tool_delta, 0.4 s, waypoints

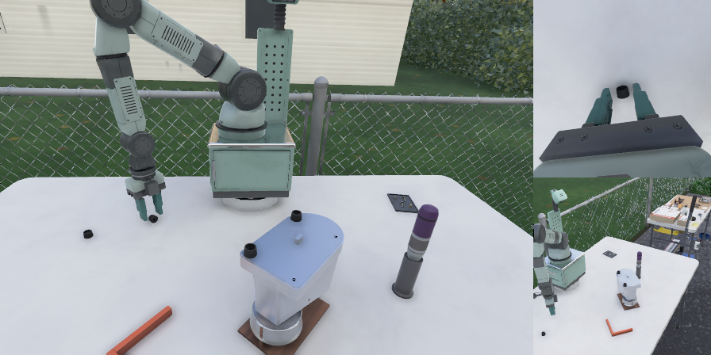R -328 520 761, 4 100 -3, 67 0 74, 38. Camera 551, 2 45 89, 100 -4 0

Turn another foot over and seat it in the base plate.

R508500504500458499500
